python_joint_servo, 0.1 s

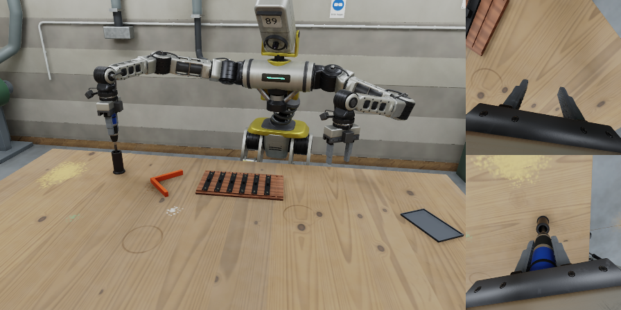R joints 114 65 -122 56 -76 88 69, 461 -563 178, 0 1 -100, -99 -16 0, 32. L joints 64 60 -59 114 -98 103 -97, 400 271 132, 0 1 -100, -55 84 0, 60. Torso joints 349. Base. Camera 1538 199 623, -88 -24 -40, -26 97 1
right.servo_j([1.997, 1.133, -2.124, 0.973, -1.327, 1.541, 1.198])
right.gripper.move(0.032)
left.servo_j([1.116, 1.046, -1.021, 1.988, -1.718, 1.796, -1.701])
left.gripper.move(0.060)
torso.move(0.349)
base.move(0.000, 0.000, 0.000)

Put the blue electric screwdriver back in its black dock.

right.servo_j([1.948, 1.141, -2.122, 0.990, -1.321, 1.488, 1.205])
right.gripper.move(0.022)
left.servo_j([1.116, 1.047, -1.021, 1.989, -1.718, 1.795, -1.702])
